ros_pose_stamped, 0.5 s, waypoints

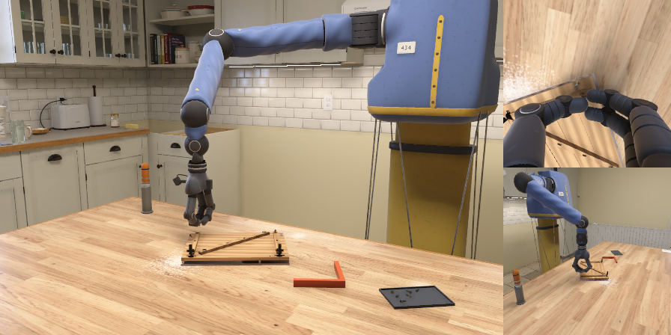R 728 -545 61, 0 0 -100, -98 -18 0, 0, tips 0 -10 158, 15 8 161, -15 7 159. Base. Camera 1840 362 523, -83 -52 -19, -53 85 0
pose: {position: {x: 0.7275, y: -0.5451, z: 0.0607}, orientation: {x: -0.769, y: 0.639, z: 0.000, w: 0.001}}
gripper: {position: 0.0000}
thumb: {thumb_x: 0.0000, thumb_y: -0.0100, thumb_z: 0.1581}
index: {index_x: 0.0152, index_y: 0.0081, index_z: 0.1605}
middle: {middle_x: -0.0152, middle_y: 0.0070, middle_z: 0.1590}
base: {forward: 0.0000, left: 0.0000, turn_left: 0.000}

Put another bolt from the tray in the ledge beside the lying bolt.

pose: {position: {x: 0.7289, y: -0.5461, z: 0.0499}, orientation: {x: -0.766, y: 0.642, z: -0.005, w: 0.001}}
gripper: {position: 0.0005}
thumb: {thumb_x: 0.0000, thumb_y: -0.0090, thumb_z: 0.1580}
index: {index_x: 0.0152, index_y: 0.0071, index_z: 0.1601}
middle: {middle_x: -0.0152, middle_y: 0.0071, middle_z: 0.1589}
base: {forward: 0.0000, left: -0.0002, turn_left: 0.000}
